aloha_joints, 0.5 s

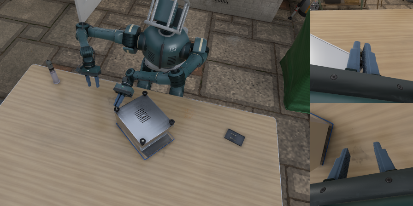R joints 119 93 -104 125 -84 82 38, 376 -358 206, 32 18 -93, -5 -98 -21, 46. L joints 100 -16 -110 94 -153 90 -76, 475 -180 199, 95 -16 -28, -22 -96 -17, 7. Torso joints 313. Base. Camera 1210 154 1332, -58 -9 -81, -23 97 6
[1.752, -0.284, -1.921, 1.642, -2.670, 1.566, -1.326, 0.06, 2.081, 1.623, -1.809, 2.185, -1.457, 1.426, 0.661, 0.42, 0.313, 0.000, 0.000, 0.000]

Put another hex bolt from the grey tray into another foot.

[1.739, -0.291, -1.939, 1.635, -2.680, 1.564, -1.312, 0.00, 2.081, 1.623, -1.809, 2.185, -1.458, 1.426, 0.661, 0.42, 0.313, 0.000, 0.000, 0.000]
